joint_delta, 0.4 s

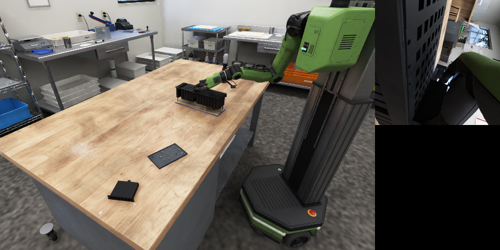R joints -10 28 118 -38 -46, 520 -325 131, 66 -64 -39, 70 72 -1, 46, tips 15 4 124, 16 84 125, 7 45 63, -10 43 56. Torso joints 694. Base. Camera 777 816 606, -13 -83 -54, -99 16 0

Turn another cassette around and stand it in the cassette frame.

R500500504495500485t501522499i501478497m500500501r500500500 T487
